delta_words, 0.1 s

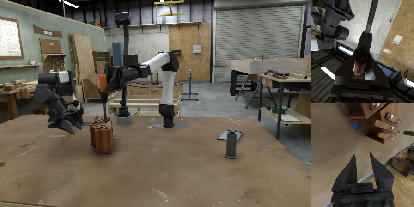R -355 302 909, 49 85 -18, 85 -51 -8, 40. L -225 138 917, -63 7 -77, 77 0 -63, 29. Camera 419, -1 21 98, 100 3 0

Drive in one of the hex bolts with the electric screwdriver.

L down 1 tipaway 0 close 10
